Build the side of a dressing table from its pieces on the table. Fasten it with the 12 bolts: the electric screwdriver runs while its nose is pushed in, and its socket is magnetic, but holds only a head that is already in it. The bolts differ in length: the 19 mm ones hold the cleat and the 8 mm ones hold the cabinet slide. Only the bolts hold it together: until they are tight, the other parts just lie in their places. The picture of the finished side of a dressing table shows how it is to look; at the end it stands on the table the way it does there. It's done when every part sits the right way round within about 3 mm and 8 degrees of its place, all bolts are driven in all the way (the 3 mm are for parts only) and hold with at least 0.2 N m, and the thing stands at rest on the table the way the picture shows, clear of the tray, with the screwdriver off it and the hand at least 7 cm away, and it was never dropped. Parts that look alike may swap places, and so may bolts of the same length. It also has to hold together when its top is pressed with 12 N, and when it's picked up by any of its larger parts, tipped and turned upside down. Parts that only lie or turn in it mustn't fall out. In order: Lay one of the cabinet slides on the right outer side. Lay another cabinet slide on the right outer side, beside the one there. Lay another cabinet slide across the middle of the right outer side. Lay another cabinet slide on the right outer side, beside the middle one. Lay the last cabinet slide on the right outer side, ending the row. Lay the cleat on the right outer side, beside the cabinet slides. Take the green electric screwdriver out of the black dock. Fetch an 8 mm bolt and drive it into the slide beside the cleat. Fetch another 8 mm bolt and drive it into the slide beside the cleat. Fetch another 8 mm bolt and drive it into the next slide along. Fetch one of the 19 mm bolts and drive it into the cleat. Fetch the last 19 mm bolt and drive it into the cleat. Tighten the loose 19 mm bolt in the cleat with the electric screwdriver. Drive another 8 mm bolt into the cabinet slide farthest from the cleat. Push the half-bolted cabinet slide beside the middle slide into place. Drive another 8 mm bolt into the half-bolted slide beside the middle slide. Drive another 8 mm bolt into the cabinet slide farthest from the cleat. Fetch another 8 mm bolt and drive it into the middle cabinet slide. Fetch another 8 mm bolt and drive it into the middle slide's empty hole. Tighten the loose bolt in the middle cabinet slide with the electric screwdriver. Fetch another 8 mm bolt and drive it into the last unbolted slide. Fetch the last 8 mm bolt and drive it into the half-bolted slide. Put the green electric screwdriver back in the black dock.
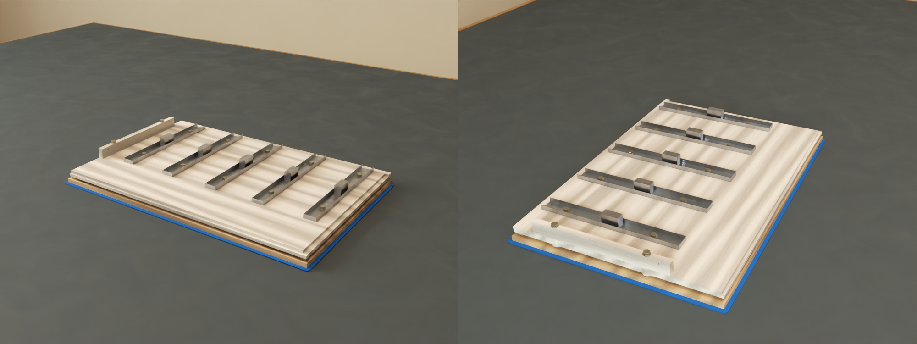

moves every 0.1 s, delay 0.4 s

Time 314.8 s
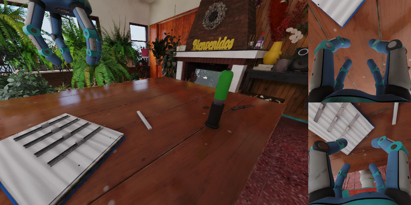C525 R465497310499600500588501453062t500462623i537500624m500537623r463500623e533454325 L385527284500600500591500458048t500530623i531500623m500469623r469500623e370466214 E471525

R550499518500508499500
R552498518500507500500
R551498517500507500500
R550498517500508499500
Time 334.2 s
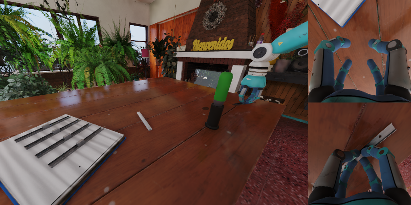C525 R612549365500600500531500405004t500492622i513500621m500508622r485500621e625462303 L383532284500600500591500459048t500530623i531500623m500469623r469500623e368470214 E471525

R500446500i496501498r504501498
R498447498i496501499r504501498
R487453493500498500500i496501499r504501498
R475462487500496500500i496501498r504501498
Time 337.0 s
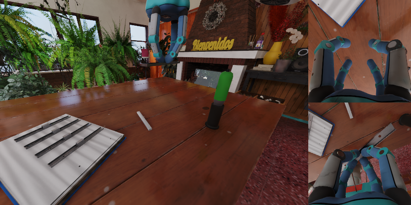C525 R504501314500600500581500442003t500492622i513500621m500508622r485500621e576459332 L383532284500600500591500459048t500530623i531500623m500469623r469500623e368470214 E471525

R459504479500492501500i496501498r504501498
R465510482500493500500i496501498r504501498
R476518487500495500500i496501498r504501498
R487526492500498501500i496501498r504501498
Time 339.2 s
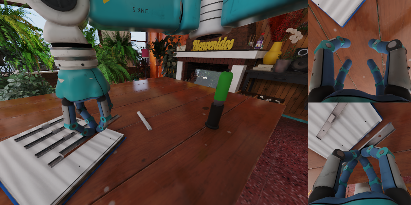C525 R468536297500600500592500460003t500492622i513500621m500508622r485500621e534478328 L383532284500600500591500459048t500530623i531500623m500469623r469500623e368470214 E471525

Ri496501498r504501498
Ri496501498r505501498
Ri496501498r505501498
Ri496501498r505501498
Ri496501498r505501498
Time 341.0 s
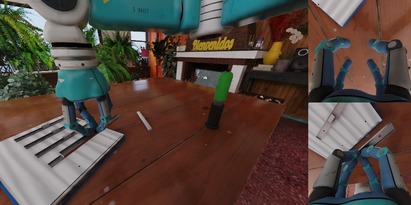C525 R468536297500600500592500460003t500492622i513500621m500508622r485500621e534478328 L383532284500600500591500459048t500530623i531500623m500469623r469500623e368470214 E471525

Rt500502499i496501498r505501498
R500501500i496501498r505501498
R497509500i496501498r505501498
R493518500i496501498r505501498
R491524500i496501498r505501498
R491525500i496501498r505501498
R492521501i496501498r505501498
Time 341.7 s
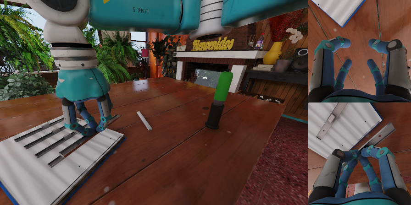C525 R468536297500600500592500460003t500492622i513500621m500508622r485500621e534478328 L383532284500600500591500459048t500530623i531500623m500469623r469500623e368470214 E471525

R494516501i496501498r505501498
R497511500i496501498r505501498
R499507500i496501498r505501497
R500505499i496501498m500495498r505501497
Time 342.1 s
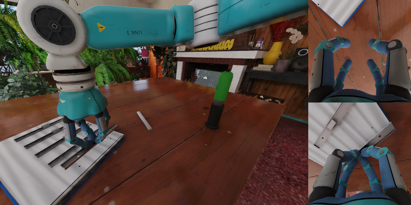C525 R464546298500600500592500460003t500492622i513500621m500508622r485500621e531484325 L383532284500600500591500459048t500530623i531500623m500469623r469500623e368470214 E471525

R500505499i496501498r505501498
Ri495501498r505501498
R501500499i496501498r505501498
Ri496501498r505501497
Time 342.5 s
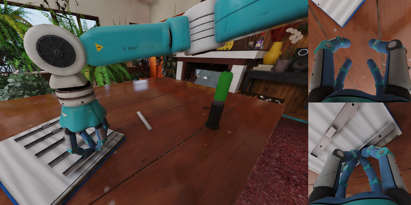C525 R462552298500600500592500460003t500492622i513500621m500508622r485500621e529487324 L383532284500600500591500459048t500530623i531500623m500469623r469500623e368470214 E471525

Ri496501498r505501497
Ri496501498r505501498
Ri496501498r505501498
Ri496501498r505501498
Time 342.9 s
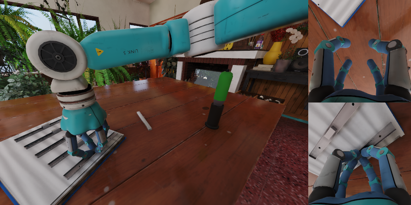C525 R462554298500600500592500460003t500491622i513500621m500508622r485500621e529488324 L383532284500600500591500459048t500530623i531500623m500469623r469500623e368470214 E471525

Ri496501498r505501498
hold
hold
hold
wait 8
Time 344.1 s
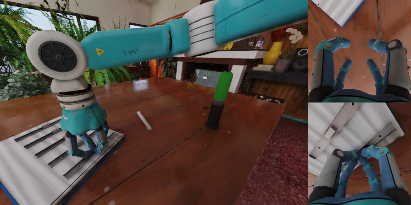C525 R462554298500600500592500460003t500491622i513500621m500508622r485500621e529488324 L383532284500600500591500459048t500530623i531500623m500469623r469500623e368470214 E471525

Rr506500497
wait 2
Rr505500498
Rt500501500i498500499m500498499r502500499
Rt500499500i501500500m500501500r499500500
Rt500498500i502500500m500502500r498500500
Rt500497500i503500500m500503500r497500500
Rt500496500i504500500m500505501r496500500
Rt500488500i510500501m500515501r491500501
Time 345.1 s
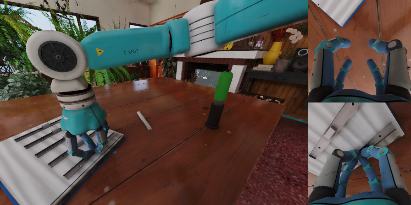C525 R462554298500600500592500460003t500491622i513500621m500508622r485500621e529488324 L383532284500600500591500459048t500530623i531500623m500469623r469500623e368470214 E471525

Rt500478501i517500502m500526501r483500502
Ri513500502m500519501r487500502
Rt500491501i507500501m500511501r493500501
Rt500499500m500503500r499500500
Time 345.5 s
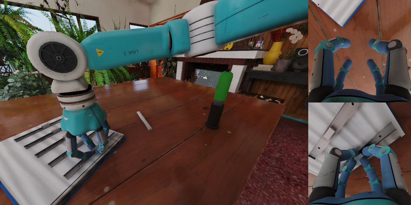C525 R462554298500600500592500460010t500487622i517500621m500511622r481500621e529488324 L383532284500600500591500459048t500530623i531500623m500469623r469500623e368470214 E471525

Rr501500500
hold
R500494500
R500488500
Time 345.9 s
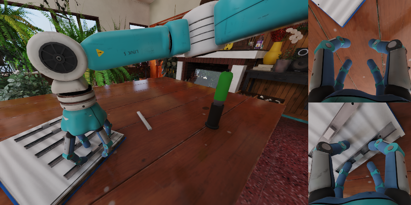C525 R462554298500600500592500460049t500469623i530500623m500531623r469500623e529488324 L383532284500600500591500459048t500530623i531500623m500469623r469500623e368470214 E471525

R500485499
R500486499
R501490499
hold
hold
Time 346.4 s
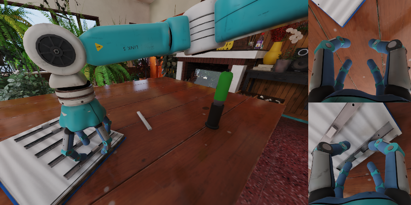C525 R462551298500600500592500460049t500469623i530500623m500531623r469500623e529487324 L383532284500600500591500459048t500530623i531500623m500469623r469500623e368470214 E471525

hold
hold
hold
hold
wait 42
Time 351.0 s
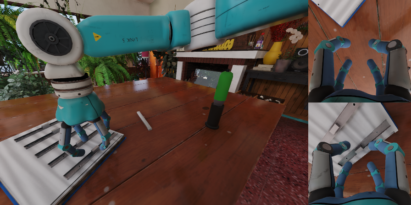C525 R462548298500600500592500460049t500469623i530500623m500531623r469500623e529485325 L383532284500600500591500459048t500530623i531500623m500469623r469500623e368470214 E471525

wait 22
R500497500
R500491500
R500485499
R500480498
R501478498
R501482499
R500487500
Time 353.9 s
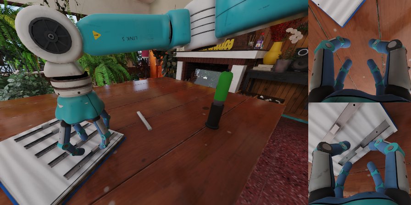C525 R462547298500600500592500460049t500469623i530500623m500531623r469500623e529484325 L383532284500600500591500459048t500530623i531500623m500469623r469500623e368470214 E471525

hold
hold
hold
hold
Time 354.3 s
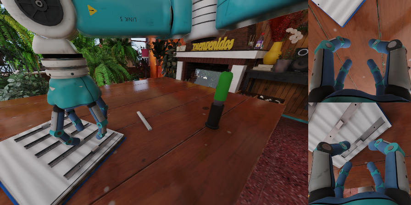C525 R462539298500600500592500460049t500469623i530500623m500531623r469500623e529480325 L383532284500600500591500459048t500530623i531500623m500469623r469500623e368470214 E471525

hold
Rt500499501i502500501m500501501r498500501
Rt500491503i515500503m500509503r486500503
R501498499t500479504i539500500m500524504r462500500
Rt500468501i550500493m500535501r451500493
Rt500470498i544500487m500532497r456500487
Rt500479496i531500484r468500484
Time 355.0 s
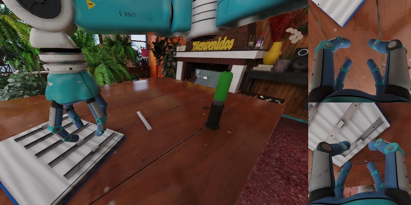C525 R462538298500600500592500460049t500469623i531500623m500531623r469500623e529479325 L383532284500600500591500459048t500530623i531500623m500469623r469500623e368470214 E471525

Ri517500489r484500490
Ri510500493r490500493
hold
hold
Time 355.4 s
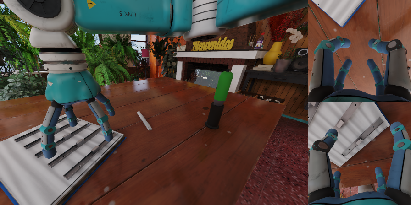C525 R462537298500600500592500460113t500437626i578500621m500564626r423500621e529479325 L383532284500600500591500459048t500530623i531500623m500469623r469500623e368470214 E471525

hold
hold
hold
hold
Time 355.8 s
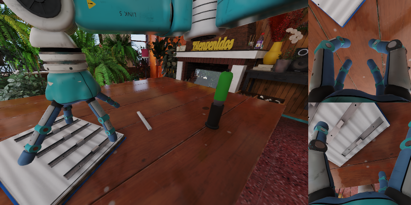C525 R462537298500600500592500460126t500427623i596500609m500572623r404500609e529479325 L383532284500600500591500459048t500530623i531500623m500469623r469500623e368470214 E471525

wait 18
R502499502500498499500t500506500m500495500
R507500510500494499500t500512500m500488500
R513501519500488500500t500511500
R521502529500481501500t500509499m500490499
R526503537500476500500t500507499m500490499
R528504540500474500500t500506500m500489500
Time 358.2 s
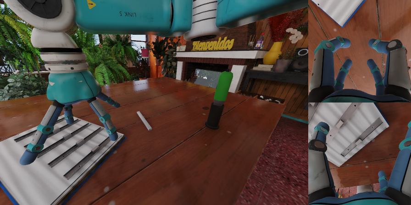C525 R463538299501600500593499463125t500431624i596500609m500569624r404500609e530479326 L383532284500600500591500459048t500530623i531500623m500469623r469500623e368470214 E471525

R529504541500473500500t500505500m500488500
R530504542500472500500t500506500m500489499
R528503540501474500500t500507500m500495500
R524503535501477500500t500508500m500496499
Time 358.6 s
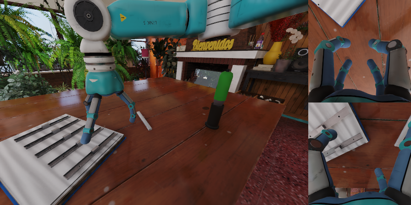C525 R472539313500600500600500492098t500444623i596500609m500555623r404500609e540479330 L383532284500600500591500459048t500530623i531500623m500469623r469500623e368470214 E471525

R519504528500481500500t500508499
R511508516500489500500t500501500m500489498
R505510506500496500500t500515498i498500502m500474493r502500502
R501506501t500525494i495500504m500464486r505500504
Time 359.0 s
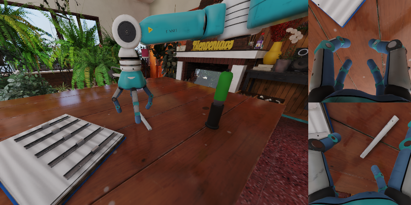C525 R485541331500600500595500531080t500451623i596500609m500544623r404500609e555478333 L383532284500600500591500459048t500530623i531500623m500469623r469500623e368470213 E471525

Rt500498500i496500503m500509502r504500503
Rt500490501i502500498r498500498
hold
hold
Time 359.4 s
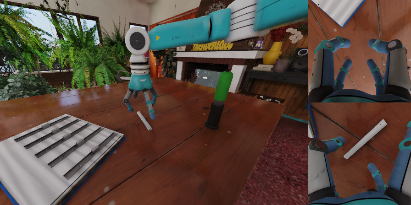C525 R489545338500600500590500545051t500463622i595500610m500527619r405500610e560479333 L383532284500600500591500459048t500530623i531500623m500469623r469500623e368470213 E471525

hold
hold
hold
hold
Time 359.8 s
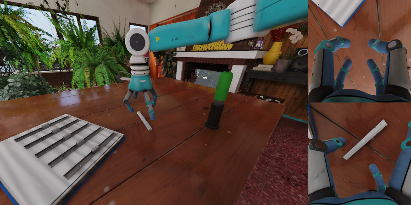C525 R489546337500600500590500544067t500459622i595500609m500539622r405500609e560480333 L383532284500600500591500459048t500530623i531500623m500469623r469500623e368470214 E471525

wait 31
Rt500500499m500500499
R500504502t500506495m500491491
R498513506500499500500t500511491m500488489
R497520509t500512491m500489491
R497522511t500509494m500490496
R498519508m500490498
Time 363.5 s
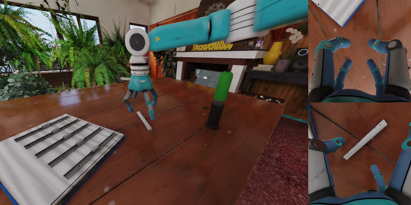C525 R489546337500600500590500544069t500459622i596500609m500542622r404500609e560480333 L383532284500600500591500459048t500530623i531500623m500469623r469500623e368470214 E471525

R499515504m500494499
R500513501t500503500m500495500
R500511500t500505500m500496500
R500508499t500503500m500499500
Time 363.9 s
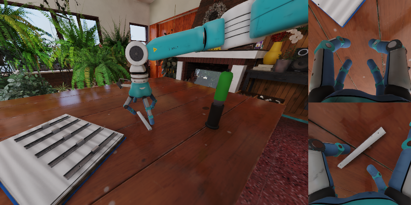C525 R488554341501600499589500545043t500472612i596500609m500528612r404500609e558484333 L383532284500600500591500459048t500530623i531500623m500469623r469500623e368470213 E471525

Rt500504498i499500501m500497498r501500501
Rt500505497i495500504m500493496r505500504
Rt500506497m500492495
Ri495500504m500494497r505500504
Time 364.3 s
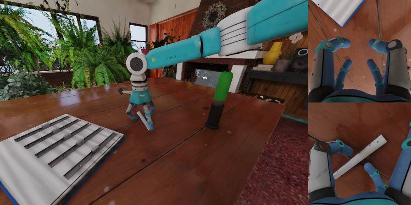C525 R488560343501600499589500545031t500476612i596500609m500521611r404500609e556488332 L383532284500600500591500459048t500530623i531500623m500469623r469500623e368470213 E471525

Rt500503500i495500504m500496499r505500504
Rt500498503i503500498m500506504r497500497
Ri505500496r495500496
Rr495500495
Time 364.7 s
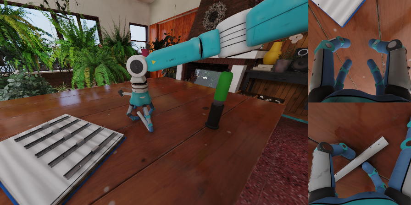C525 R488561343500600500589500545020t500482609i593500611m500515608r407500611e556488332 L383532284500600500591500459048t500530623i531500623m500469623r469500623e368470213 E471525

R500500499r497500497
R500500499m500501501r499500499
R501501499t500502501m500498501
Rt500504501m500496501
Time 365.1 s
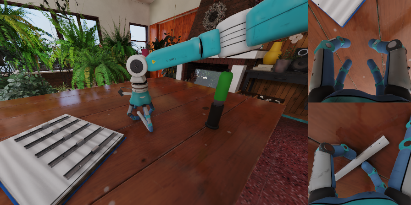C525 R488561343500600500589500545020t500482610i595500610m500516610r406500610e556488332 L383532284500600500591500459048t500530623i531500623m500469623r469500623e368470214 E471525

hold
Rt500504500m500495500
Rt500504500m500495500
hold
Rt500503501m500496501
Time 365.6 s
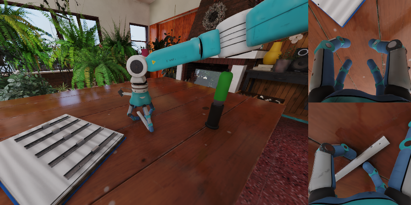C525 R488561343500600500589500545020t500484611i597500608m500517611r403500608e556488332 L383532284500600500591500459048t500530623i531500623m500469623r469500623e368470214 E471525

Rt500499500i499500500m500499500r501500501
Rt500501498i498500502m500496497r503500503
Rt500504497i495500504m500493495r505500504
R500500499i495500504r505500504
